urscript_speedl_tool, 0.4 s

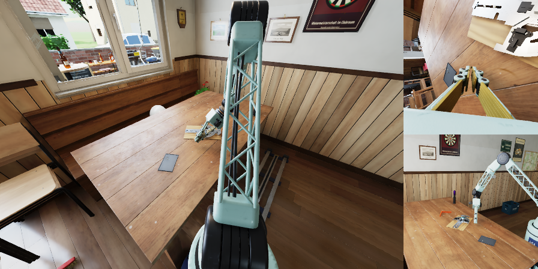R -28 625 780, -64 74 -18, 73 67 15, 6. Base. Head -56 37. Camera 1456, 0 60 80, 100 0 0

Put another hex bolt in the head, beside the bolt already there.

speedl(in_tool([0.098, 0.158, -0.138, -0.60, -0.13, -1.14]), a=5)
rq_move(255)
set_base([0.000, 0.000, 0.000])
set_head([0.00, 0.00])
